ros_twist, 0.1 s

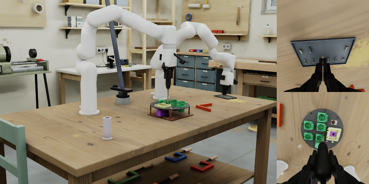R 423 -17 246, 1 -1 -100, 12 -99 1, 31. L 369 706 46, -1 -21 -98, 95 -31 5, 2. Camera 1681 -1496 498, -70 69 -18, 70 72 0

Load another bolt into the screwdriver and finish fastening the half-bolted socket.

right_twist: {linear: {x: -0.002, y: 0.002, z: -0.010}, angular: {x: 0.00, y: 0.00, z: 0.00}}
right_gripper: {position: 0.000}
left_twist: {linear: {x: 0.018, y: -0.150, z: 0.026}, angular: {x: -0.05, y: -0.50, z: -0.57}}
left_gripper: {position: 0.000}
